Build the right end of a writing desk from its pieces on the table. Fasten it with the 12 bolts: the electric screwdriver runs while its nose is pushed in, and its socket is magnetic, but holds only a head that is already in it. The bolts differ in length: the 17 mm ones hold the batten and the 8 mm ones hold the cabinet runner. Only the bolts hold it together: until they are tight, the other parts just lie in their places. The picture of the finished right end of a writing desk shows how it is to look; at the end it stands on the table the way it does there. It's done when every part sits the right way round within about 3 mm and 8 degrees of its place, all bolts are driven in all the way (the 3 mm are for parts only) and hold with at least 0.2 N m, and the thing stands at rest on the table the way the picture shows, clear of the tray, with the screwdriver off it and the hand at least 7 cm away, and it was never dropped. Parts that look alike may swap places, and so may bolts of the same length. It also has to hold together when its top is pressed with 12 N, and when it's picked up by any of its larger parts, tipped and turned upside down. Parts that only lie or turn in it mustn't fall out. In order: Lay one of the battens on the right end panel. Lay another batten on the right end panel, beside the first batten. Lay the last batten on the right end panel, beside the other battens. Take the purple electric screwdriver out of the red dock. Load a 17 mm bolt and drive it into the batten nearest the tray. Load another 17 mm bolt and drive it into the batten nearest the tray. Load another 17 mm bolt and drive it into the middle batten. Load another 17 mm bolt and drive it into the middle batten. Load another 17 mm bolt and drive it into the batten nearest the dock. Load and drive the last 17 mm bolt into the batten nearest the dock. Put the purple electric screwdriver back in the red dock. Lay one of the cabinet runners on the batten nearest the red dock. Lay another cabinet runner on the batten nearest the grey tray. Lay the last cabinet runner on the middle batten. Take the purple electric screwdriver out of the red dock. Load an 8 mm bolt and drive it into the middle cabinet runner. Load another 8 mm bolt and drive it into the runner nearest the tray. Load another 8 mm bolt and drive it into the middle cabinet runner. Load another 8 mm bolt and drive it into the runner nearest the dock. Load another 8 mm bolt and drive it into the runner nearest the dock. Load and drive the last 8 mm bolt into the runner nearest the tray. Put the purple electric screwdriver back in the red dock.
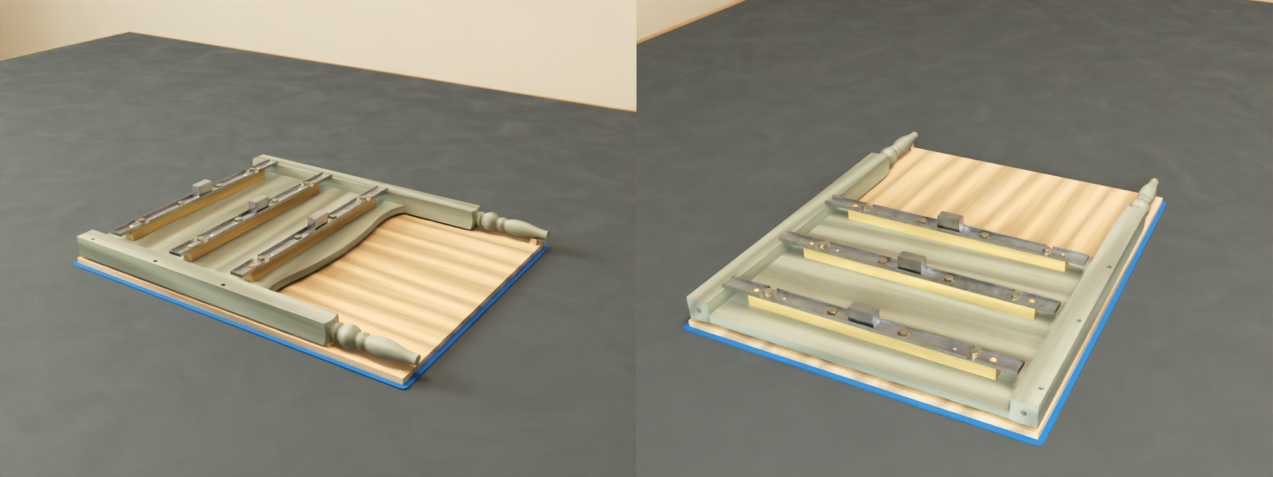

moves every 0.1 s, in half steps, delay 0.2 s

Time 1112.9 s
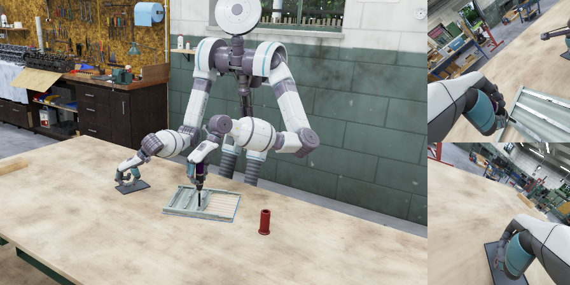C519 R402703672492600505400492501000t524551632i528567635m509555586e466673778 L488669625504600502572496570021t521468653i535429654m506424653e609644677

R532498497520458524500 Lm503521490
R530498496518458523500
R534500498513456524500 L500496500t501466488m499523488
R531496499508454521500 L502494501i496510496
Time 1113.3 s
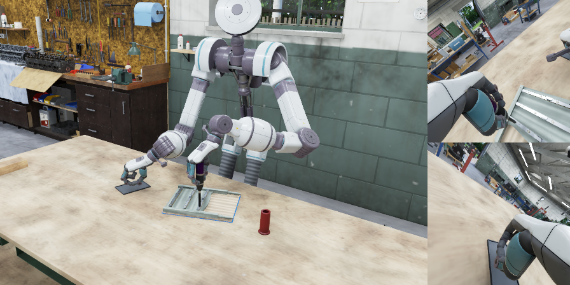C519 R407701671471595513408476470000t524551632i528567635m509555586e458674787 L487669624504600502572496570022t521468653i536429654m508423654e609644677

R532494501503452519500 L497486501
R533494504501452518500 L491476505i497511496m503521490
R533496504499450517500 L477470512503500497500m504520490
R532496501500450515500 L458466520505500494500i498512495
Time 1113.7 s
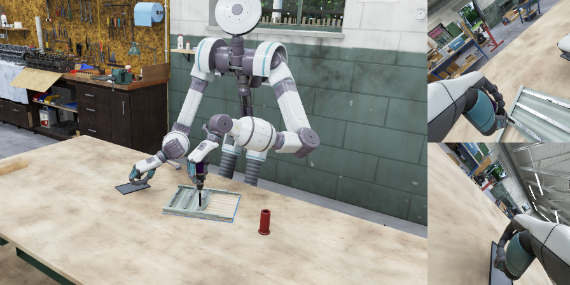C519 R414700670452588506428465440000t524551632i528567635m509555586e451675800 L487668625504600502572496570021t521468653i534429654m503425653e608644676

R532498501503450517500 L438468529508500493500t500466488m502521489
R530500502504452520500 L422474537509500489500i497511496m502522489
R529502504505452522500 L410482543512502488500
R530502502507452523500e438470544 L405484545513502486500
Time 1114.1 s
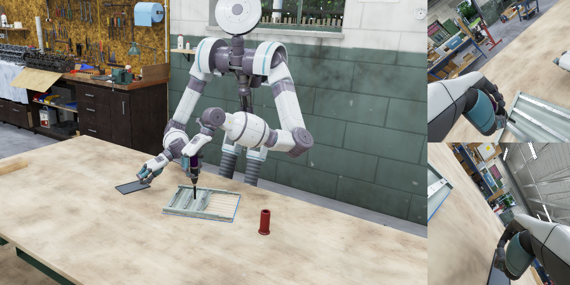C519 R420699670442580488460459418000t524551632i528567635m509555586e442673813 L478662630508599507571490569021t521468653i535429654m506424653e593643673

R529502500507452523500 L404484547513500486500
R528504502507454523500 L404486547512500488500
R528504502509454524500 L404488547512500488500t503466488i496510496
R526502501509454524500 L404488547512500488500t504466488
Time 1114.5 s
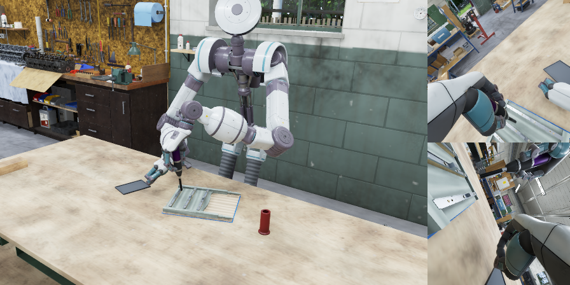C519 R427699670435570471497460408000t524551632i528567635m509555586e430667821 L458659639518597516570476567022t518468652i535430654m510423654e568641671

R524504500509452524500t500502500e433450516 L404490547510500487500e390468510
R526506501509452524500 L406498548510500487500t505466488e402458504
R523504502510456522500 L416504541509500489500e423444491
R520504500509460519500i500497498 L435514532508500493500m497524488e448442483
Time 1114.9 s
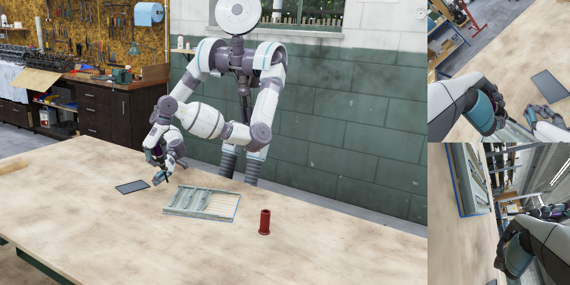C519 R432700669434561456530468410000t524551633i528567635m509555586e421660824 L440657648526593524568465565022t518469652i535430654m510423654e550636672

R516502498506468516500 L456518520505500498500e472454483
R512502499504478511500 L477520512502500501500t505466488e490474489
R507500499503486503500 L491516505i497512495m503521489
Lt502466488m504520490
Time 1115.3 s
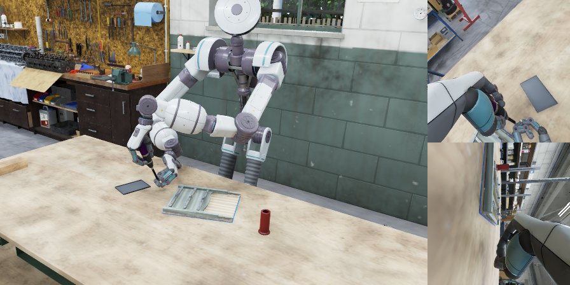C519 R437701669440553440560481422000t524552633i528567635m509555586e410650824 L425661656533590530565456562021t521468652i534429654m504425653e536624670

L500502500t501466488
Lm500522488
hold
hold
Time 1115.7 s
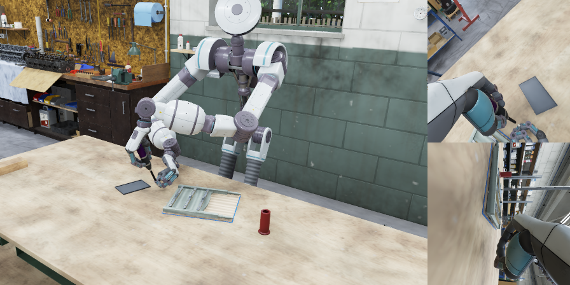C519 R438701669442553438563482425000t524552633i528567635m509555586e408649824 L425662656532590530565456562022t521468653i534428654m507424654e536624670

Lm501522489
Lt501466488
hold
hold
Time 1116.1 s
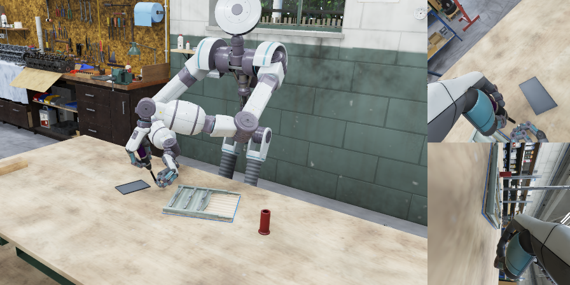C519 R438701669442553438563482425000t524552633i528567635m509555586e408649824 L425662656532590530565456562021t521468653i534428654m506424653e536624670

hold
L501498503t500466488
L504504506
L506510511
L509516515
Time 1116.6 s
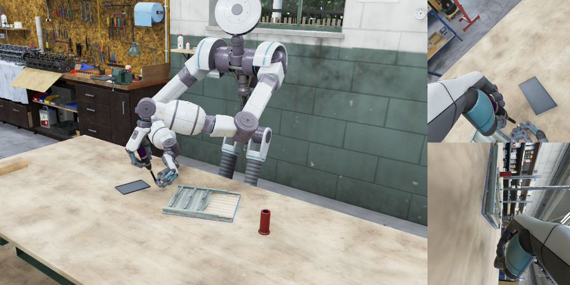C519 R438701669442553438563482425000t524552633i528567635m509555586e408649824 L425663657532590530565456562021t521468652i534429654m506424653e537625670

L509516515e511508500
L508516512
L506512507
R502498501 L505510504
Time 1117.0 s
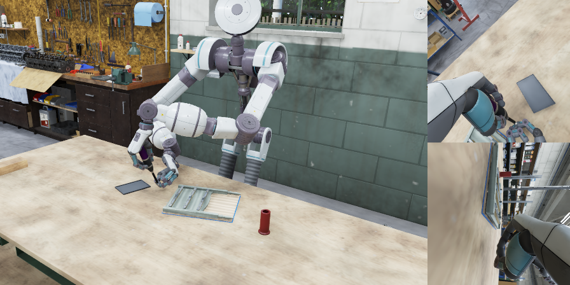C519 R438700669442553438563482425000t524552633i528567635m509555586e408648824 L426667660532590530565457562021t520468652i534429654m506424653e539627670

L504506502
L502504501
L501504503
hold
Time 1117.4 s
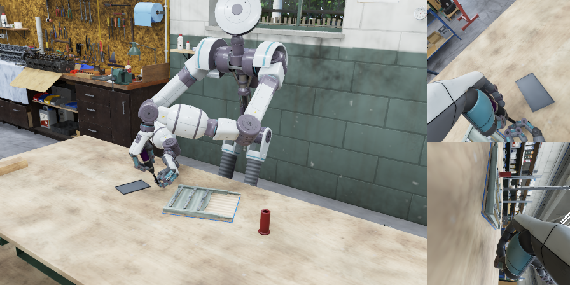C519 R438700669442553439563482425000t524552633i528567635m509555586e408648824 L427669660532590530565456562021t520468652i534429654m506424653e540628671

hold
hold
Lt500466488
hold
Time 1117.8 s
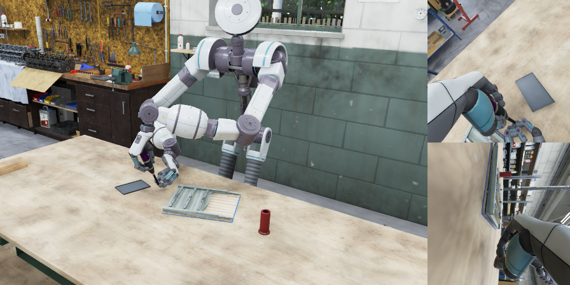C519 R438700669442553438563482425000t524551633i528567635m509555586e408649824 L427669660532590530565456562021t520468652i534429654m506424653e540628671

hold
L501500498
L501500498504508502500
L503498499508522506500
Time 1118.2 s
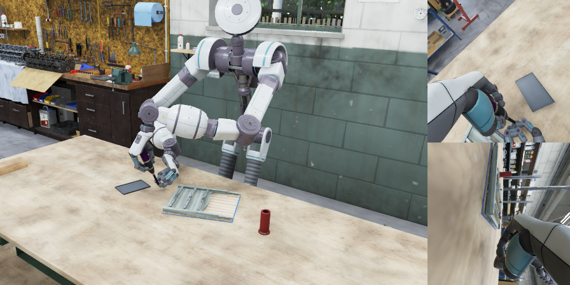C519 R438700669442553438563482425000t525551633i528567635m509555586e408649824 L427669660532590530565456562021t520468652i534429654m506424653e540628671

L504498500511530509500
R500500500 L507498503510534511500
L506496505510534511500
L504496506510534511500
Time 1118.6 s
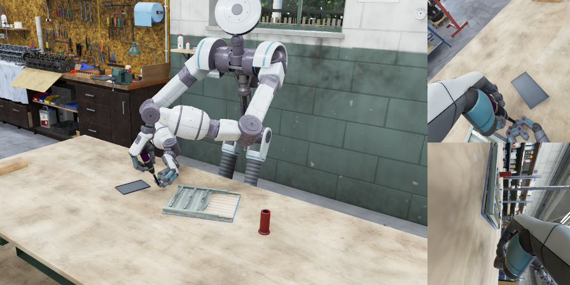C519 R438700669442553438563482425000t525551633i528567635m509555586e408649824 L428669660532590529578457545022t519468652i534429654m506424653e542629670

L501498507513534510500m501523488
L499500506513534510500
L498500504513534510500
R498500499 L498500499513534510500
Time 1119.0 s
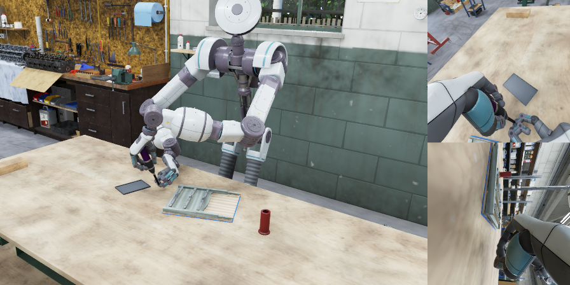C519 R438700669442553438563482425000t525551633i528567635m509555586e408649824 L428668661532591528590462520022t519468652i534429654m506423653e544630670

L501500498513534510500
L503500497510534511500
L503500497510534511500
L504498500511534509500
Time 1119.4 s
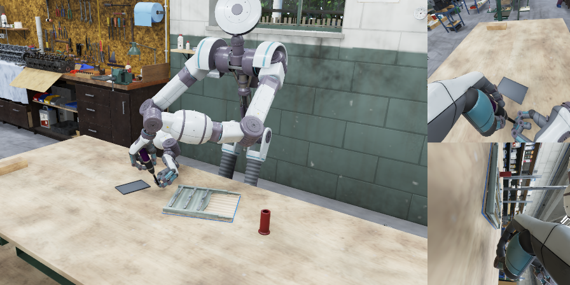C519 R438701669442553438563482425000t525551633i528567635m509555586e408649824 L428669661532591527595468497022t519468652i534429654m506423653e543629670

hold
L501498503497492497500
L499500502491472491500
L499500502490466489500
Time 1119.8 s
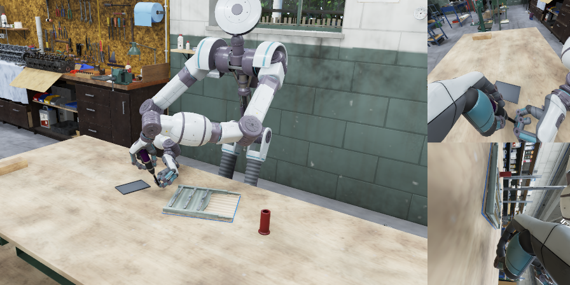C519 R438701669442553438563482425000t524552633i528567635m509555586e408649824 L429669661532591527594473479022t519468652i534429654m506423653e541629671

L500500500490464489500
L500500500488464488500
L498500499488464488500t503466488
L497500501488464488500
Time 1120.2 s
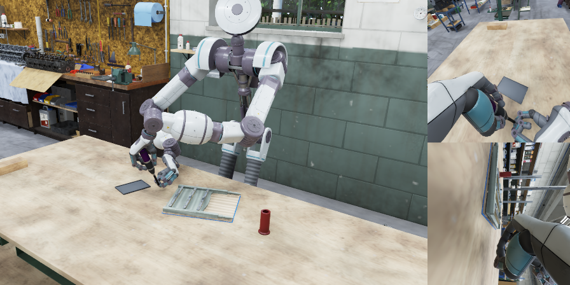C519 R438701669442553438563482425000t524551633i528567635m509555586e408649824 L428669661532591528594466504021t518468652i534429654m506423653e543630670

L500500500490464489500
L500500500490466489500
L500500500488466488500
L498500499488464488500
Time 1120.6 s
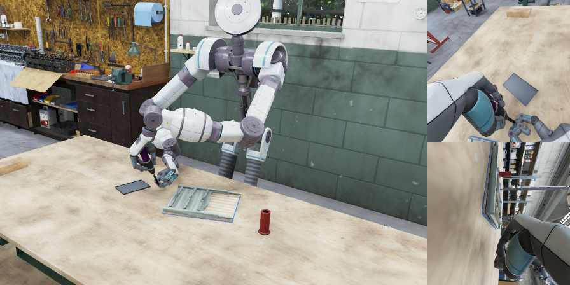C519 R438701669442553438563482425000t524551633i528567635m509555586e408649824 L428669661532590529585459533021t518468652i534429654m506423653e543630670

L498502499488464488500
L500502500488466488500
Ri500497499 L499500502
L501498503502506501500i497513495
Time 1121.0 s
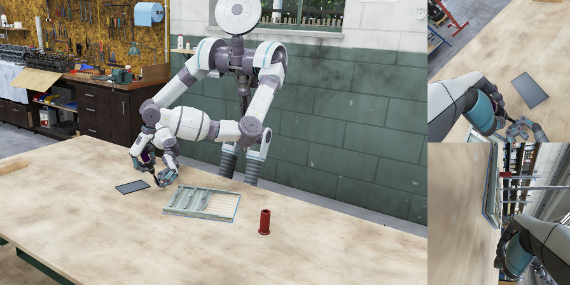C519 R438701669442553438563482425000t525551633i528567634m509555586e408649824 L428670660532590530572456554021t518468652i534429654m506423653e542630671

Rt500502499 L502498501507526508500
L504498502510534511500
L504498502512534512500
Rt500503498 L503500503513534510500
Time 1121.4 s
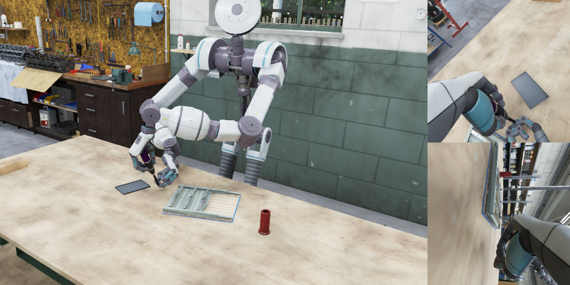C519 R438701669442553438563482425000t525551633i528566635m509555586e408649824 L428669661532590529578458545021t519468652i534429654m506423653e542630671

Rm500500499 L501500503510528507500
hold
L502498501
Rm500500501 L502498501500500500500t503466488
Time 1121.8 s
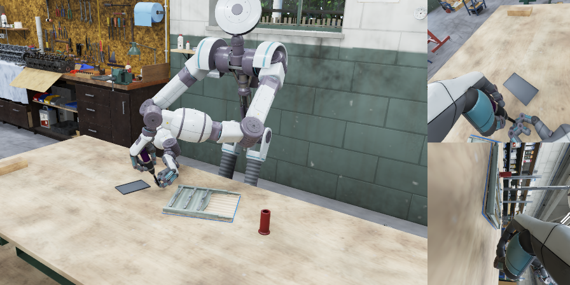C519 R438701669442553438563482425000t525551633i528566635m509555586e408649824 L428669661533590528587460527021t518468652i534429654m506423653e543631671

Rt500503499
hold
hold
hold
L500496500499494497500t504466488
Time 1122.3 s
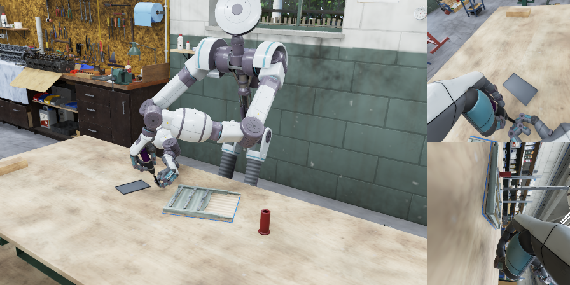C519 R438701669442553438563482425000t525551633i528566635m509555587e408649824 L428669661532590528588460527021t519468652i534429654m506423653e544631671

L499494497497488497500
L497488497494478493500
L495484496491472491500
L494482495489468491500
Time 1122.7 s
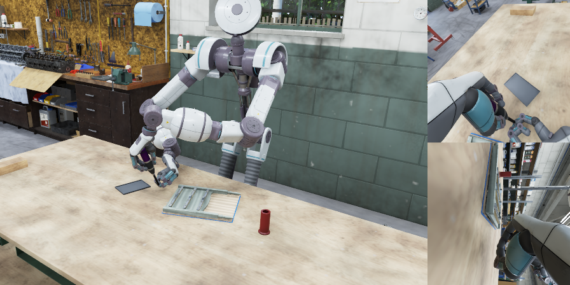C519 R438700669442553438563482425000t524551633i528566635m509555587e408649824 L428669661532590529585459533022t519468652i534429654m506423653e543630671

R502500501 L494482495490468489500
R502500501t501503498 L492482494490472489500
Rt501504498i501497499m500500499 L489478491491476491500e478472490
Rm500500498 L488480488494484495500e485464484
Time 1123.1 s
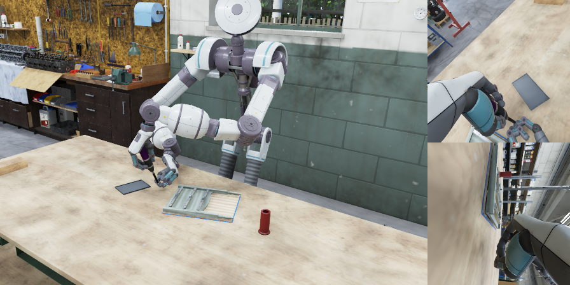C519 R438700669442553438563482425000t524552633i528566634m509555587e408649824 L426665659532590530570456556022t519468652i534429654m506424653e539628671

Rt501505497i501496498 L491484487e490466484
Rt501506497i501495498m500500498 L493488490
Rm500500498
Rt501507496i501495497m500500498
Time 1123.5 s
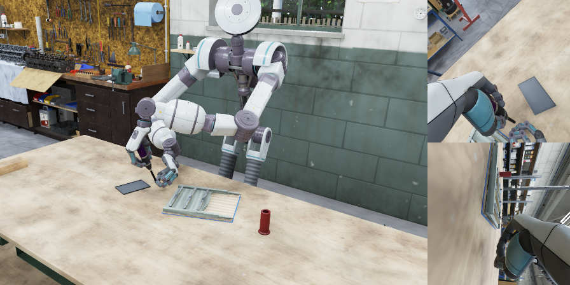C519 R438700669442553438563482425000t524552633i528565634m509555585e408648824 L424662657532590530565456562022t519468652i534429654m506424653e537622668

Ri500495497m500500498
Ri500494497
R500500500t501508496i501493497m500501498
Rt502508495
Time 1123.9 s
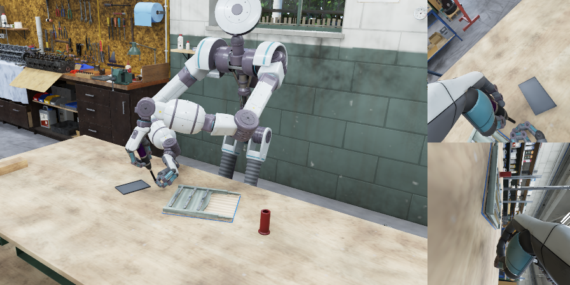C519 R438700669442553438563482425000t524552633i528565635m509555582e408649824 L424662657532590530565456562022t519468652i534429654m506424653e537622668

Rt501508496i501494497
Rt501506497i501495498
Rm500499501
Rt501505497i501496498 Lt502466488
Rt501504497m500499502
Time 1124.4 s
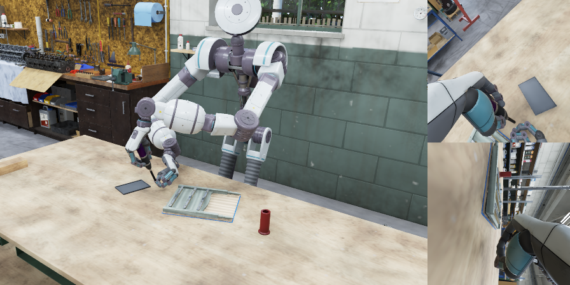C519 R438701669442553438563482425000t524552634i529565635m509555581e408649824 L424662657532590530565457562022t519468652i534429654m506424653e537622668

Ri500497498
Rt501505497i500496498m500500502 Lm501524488
Rt501507496i500495497m500500501
Ri501494497m500500499 Li497514495
hold
Rm500501498
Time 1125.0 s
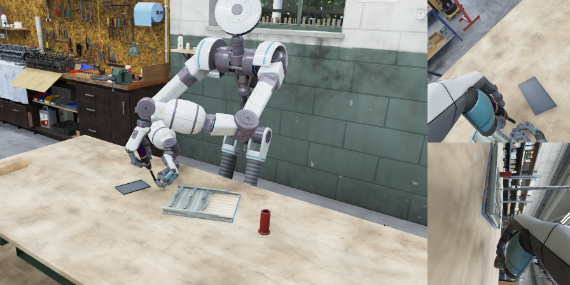C519 R438701669442553438563482425000t524552633i528564635m509555583e408649824 L424662657532590530565456562021t519468652i534429654m506424653e537622668

Ri501495497
hold
hold
Ri501494497
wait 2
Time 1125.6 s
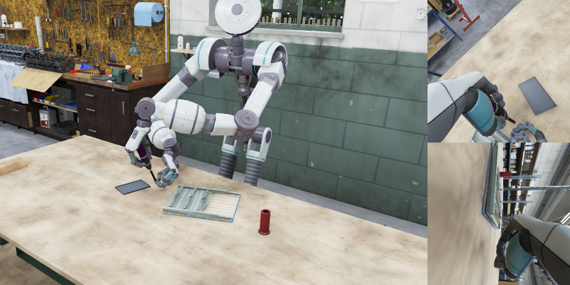C519 R438701669442553438563482425000t524552633i529564635m509555581e408649824 L424662657532590530565456562021t519468652i534429654m506424653e537622668

Ri500495497
hold
hold
hold
hold
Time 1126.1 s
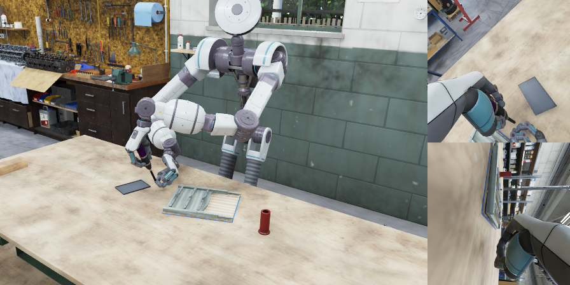C519 R438701669442553438563482425000t524552633i528565635m509555581e408649824 L424662657532590530565456562021t519468652i534429654m506424653e537622668

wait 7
Li496514494
hold
hold
hold
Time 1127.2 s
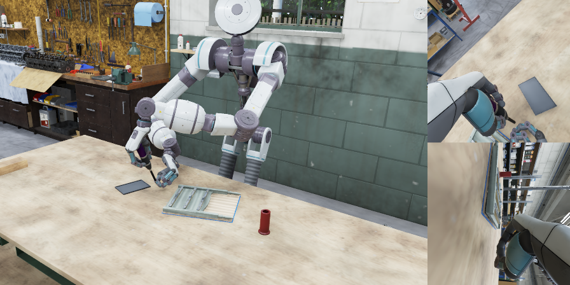C519 R438701669442553438563482425000t524552633i528565635m509555581e408649824 L424662657532590530565456562021t519469652i534429654m506424653e537622668

hold
hold
hold
hold
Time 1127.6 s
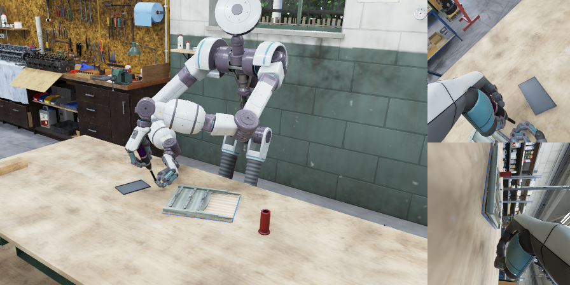C519 R438701669442553438563482425000t524552633i528565635m509555581e408649824 L424662657532590530565457562022t518469652i533429654m506424653e537622668

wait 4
R504494506t501504497i501497498m500499502 L502488501
R508488512t501498499i500503500m500499506 L504476502
R501480522503504493500t500493500i499507501m499500507 L508456501
R487476534508510486500t500492500i498508501m499500508 L514440504
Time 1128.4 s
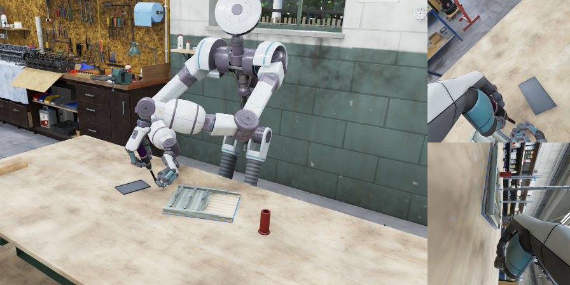C519 R438700670442553438563482425000t524552633i528565635m509555582e408648825 L424661657532590530565457562022t518469652i533429654m506424653e537622668

R461468537513516477500i499506501m500500506 L525436507497500501500e522480481
R434466538517522468500m500500503 L539444511496500505500
R413466537519526463500i500501500m500500502 L554464516491500511500
R404470538521528459500e443420518 L570488521487500514500
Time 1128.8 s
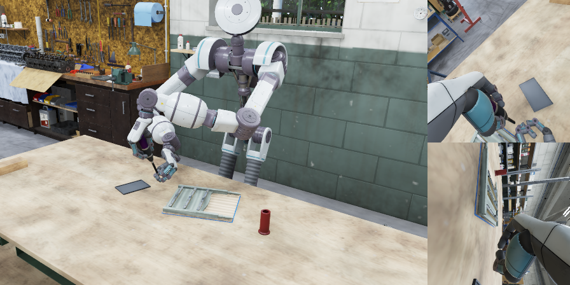C519 R433695677444564447554480418000t524544633i527572636m509554592e401639829 L429650658531591528566458563022t518469652i533429654m506424653e542619664

R400472536522528457500 L583514525484500517500
R398470535522528457500 L590526525482500520500
R397470534523528458500 L591534528482500520500t504466488
R394470535523528458500 L589538527485500519500e627536509
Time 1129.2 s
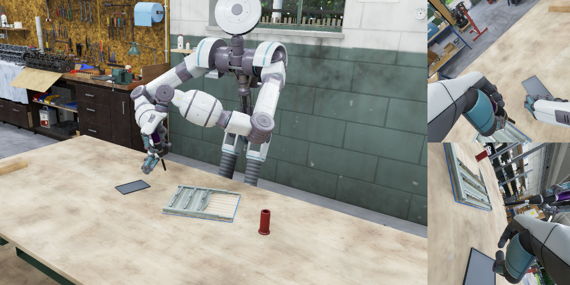C519 R413689685459585468531480407000t524544633i527573635m508554593e390623833 L443649662519597518570474567022t518469652i533429654m506424653e564627662

R397474534522528457500 L575540523486500516500
R399480533521528459500 L560538518490500513500
R412494528517524466500 L538534513495500506500
R430502523514518473500 L521524507
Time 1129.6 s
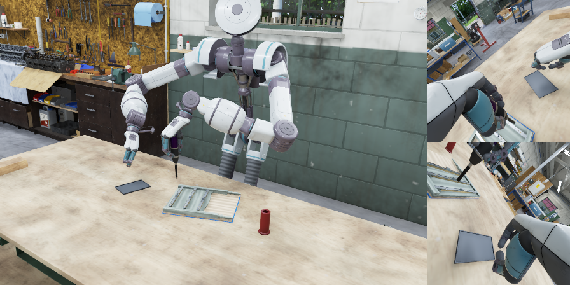C519 R395685693479597487509489401000t524544633i527573635m508554593e385611836 L458656667507600506572491569022t519469652i533429654m506424653e583633664

R452510518510512483500 L506512501500500500500
R473514512504506491500 L502504501
R489512504
R497504501
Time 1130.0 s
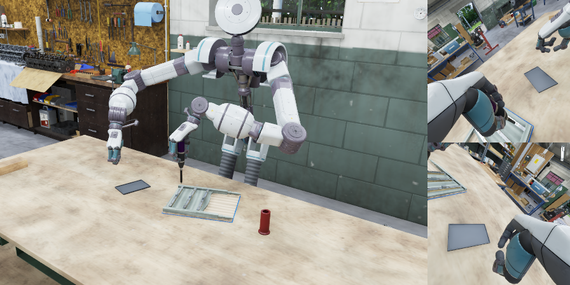C519 R380685698499600499493499400000t524544633i527573635m508554593e383606836 L464662668503600504572495569022t519469652i533429654m506424653e592636667

hold
hold
hold
hold
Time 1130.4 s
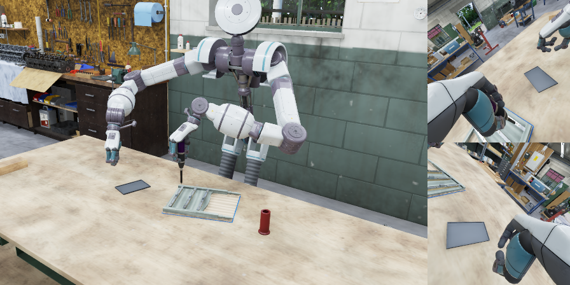C519 R379686699500600499493499400000t524544633i527573635m508554593e383606836 L464662668503600504572495569022t519469652i533429654m506424653e592636667

hold
hold
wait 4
L500500500
L498504499
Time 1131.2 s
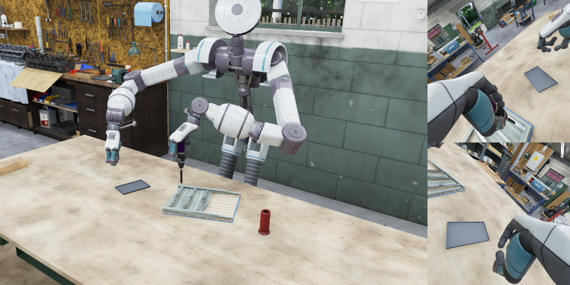C519 R379686699499600499493499400000t524544633i527573635m508554593e383606836 L464662668503600504572495569022t519469652i533429654m506424653e592636667

L498512499
L498518499
L498520499
L498514499
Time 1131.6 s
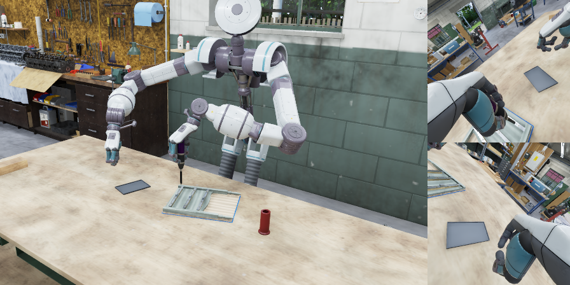C519 R379686699499600499493499400000t524544633i527573635m508554593e383606836 L464664668503600504572495569022t519469652i533429654m506424653e592636667

L500508500
hold
hold
hold
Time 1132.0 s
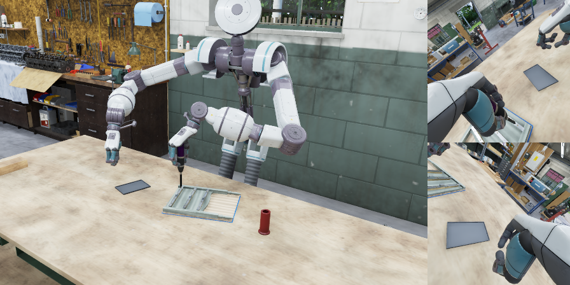C519 R379686699499600499493499400000t524544633i527573635m508554593e383606836 L463668668503600504572495569022t519469652i533429654m506424653e593638668

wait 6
L500498500
L498500499
L498502499
L500504500
L500506500
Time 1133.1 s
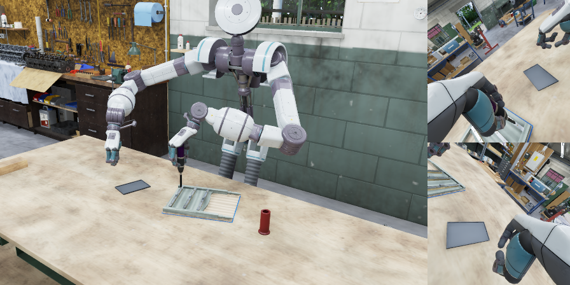C519 R379686699499600499493499400000t524544633i527573635m508554593e383606836 L463668668503600504572495569022t519469652i533429654m506424653e593638669

L500498500
hold
hold
hold
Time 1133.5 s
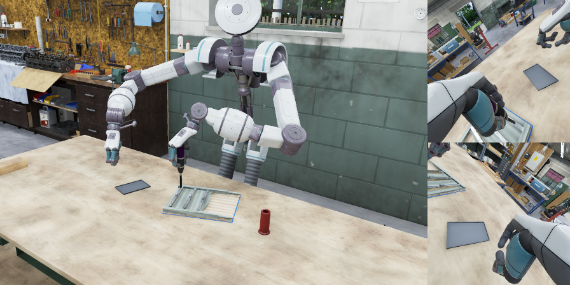C519 R379686699499600499493499400000t524544633i527573635m508554593e383606836 L463668668503600504572495569022t519469652i533430654m506424653e593638669

hold
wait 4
L503498499
hold
L503500499
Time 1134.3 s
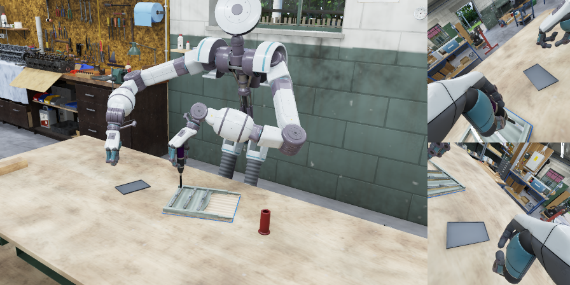C519 R379686699499600499493499400000t524544633i527573635m508554593e383606836 L463669668503600504572495569022t519469652i533430654m506424653e593638669

L503500499
L504500502
hold
L500500504
